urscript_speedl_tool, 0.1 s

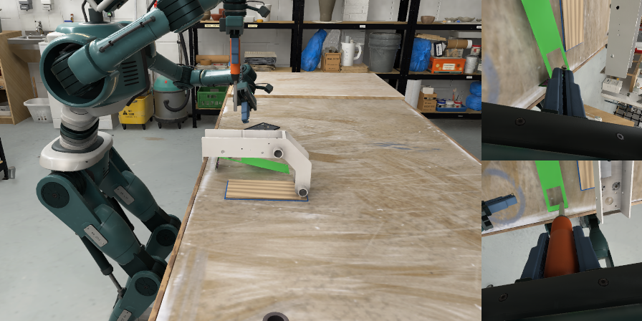R -15 192 1229, 0 100 -1, -4 -1 -100, 29. L 17 419 1363, -3 58 -82, -35 -77 -53, 2. Base. Camera 560, 0 39 92, 100 0 0

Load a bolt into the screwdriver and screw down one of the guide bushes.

speedl(in_tool([0.000, 0.000, 0.000, 0.00, 0.00, 0.00]), a=5) # right
rq_move(254) # right
speedl(in_tool([0.028, 0.085, 0.093, -0.31, 0.17, 1.23]), a=5) # left
rq_move(255) # left
set_base([0.000, 0.000, 0.00])
